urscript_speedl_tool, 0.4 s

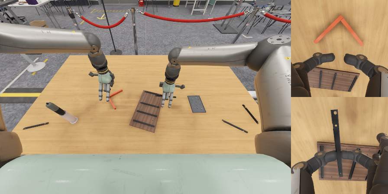R 145 573 403, 0 100 -5, -11 -5 -99, 3, tips 0 -13 129, 23 78 145, 0 9 130, -23 78 145. L -235 513 430, 0 100 0, 17 0 98, 16, tips 0 17 129, 23 -102 129, 0 -16 130, -23 -102 129. Base. Head 0 55. Camera 645, 0 82 57, 100 0 0

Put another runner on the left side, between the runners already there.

speedl(in_tool([-0.197, 0.021, 0.041, 0.00, -0.01, 0.37]), a=5) # right
rq_move(254) # right
set_thumb([0.000, 0.000, 0.000]) # right
set_index([0.000, 0.000, 0.000]) # right
set_middle([0.000, 0.000, 0.000]) # right
set_ring([0.000, 0.000, 0.000]) # right
speedl(in_tool([0.001, 0.000, 0.000, 0.00, 0.00, 0.00]), a=5) # left
rq_move(224) # left
set_thumb([0.000, 0.000, 0.000]) # left
set_index([0.000, 0.000, 0.000]) # left
set_middle([0.000, 0.000, 0.000]) # left
set_ring([0.000, 0.000, 0.000]) # left
set_base([0.000, 0.000, 0.000])
set_head([0.00, 0.00])
